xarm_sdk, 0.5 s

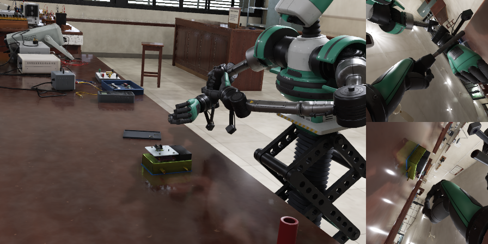R 556 -84 118, 96 -16 -24, 17 98 2, 0, tips 17 40 106, 19 52 108, 6 44 64, -10 42 57, -22 42 52. L 468 -27 262, 65 -75 11, 76 63 -18, 0, tips 35 -64 103, 20 -39 66, 6 -38 66, -10 -34 62, -22 -33 59. Base. Camera 1105 1400 540, -37 -89 -26, -93 36 8
right.set_servo_cartesian([555.5, -84.1, 118.2, 175.8, 76.3, 166.0])
right.set_gripper_position(0)
right.move_thumb(17.4, 39.7, 106.2)
right.move_index(19.4, 52.4, 107.8)
right.move_middle(6.4, 44.4, 64.1)
right.move_ring(-10.2, 42.3, 57.3)
right.move_little(-21.9, 41.6, 52.2)
left.set_servo_cartesian([467.7, -27.2, 262.0, -59.1, 78.2, -109.0])
left.set_gripper_position(0)
left.move_thumb(34.9, -64.4, 102.7)
left.move_index(20.2, -39.4, 65.8)
left.move_middle(5.6, -38.0, 66.1)
left.move_ring(-10.0, -34.2, 61.6)
left.move_little(-22.1, -32.6, 59.0)
base.move(0.0, 0.0, 0.0)

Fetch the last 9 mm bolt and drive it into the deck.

right.set_servo_cartesian([555.2, -84.0, 118.4, 175.8, 76.3, 166.0])
right.move_thumb(17.8, 42.8, 104.1)
right.move_index(20.0, 49.4, 105.7)
right.move_middle(6.4, 44.4, 64.0)
right.move_ring(-10.3, 42.4, 57.6)
right.move_little(-21.6, 41.5, 52.4)
left.set_servo_cartesian([502.9, -20.5, 328.5, -191.8, 88.9, -241.7])
left.move_thumb(34.4, -65.4, 102.1)
left.move_index(20.5, -45.4, 57.8)
left.move_middle(5.3, -45.2, 59.2)
left.move_ring(-10.0, -42.1, 54.6)
left.move_little(-21.3, -40.4, 49.7)
base.move(-0.1, 0.0, 0.0)
